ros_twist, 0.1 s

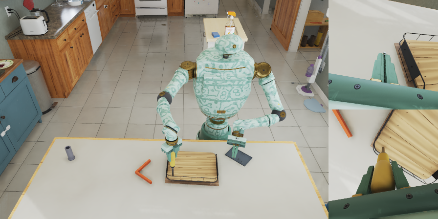R 629 -320 200, -1 1 -100, -71 70 1, 34. L 511 47 99, 88 -23 -41, -25 -97 0, 2. Base. Camera 1642 -248 1305, -79 -8 -60, -7 100 -4

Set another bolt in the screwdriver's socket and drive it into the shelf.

right_twist: {linear: {x: 0.000, y: 0.000, z: 0.000}, angular: {x: 0.00, y: 0.00, z: 0.00}}
right_gripper: {position: 0.000}
left_twist: {linear: {x: 0.046, y: -0.058, z: 0.043}, angular: {x: -0.27, y: -0.91, z: -0.02}}
left_gripper: {position: 0.003}
cmd_vel: {linear: {x: 0.000, y: 0.000}, angular: {z: 0.00}}
